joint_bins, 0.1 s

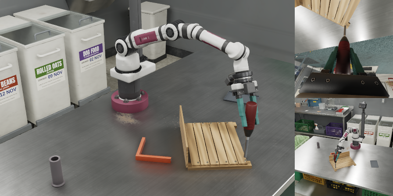R joints 1 60 41 -35 65 14, 656 -69 181, 41 -25 -88, 44 90 -5, 36. Camera 1293 -1260 952, -61 65 -45, 74 67 -3

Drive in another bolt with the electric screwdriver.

130 129 125 133 130 122 0
